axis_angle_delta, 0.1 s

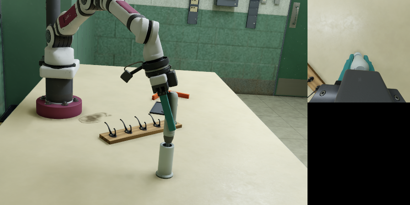R 371 -465 912, 33 -6 -94, -17 -99 0, 30. Camera 238 -1351 1252, 9 95 -31, 99 -7 8

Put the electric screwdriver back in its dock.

position: 0.0 0.0 -0.9; rotation: -0.38 0.00 -0.93 0.1; gripper: 0.0
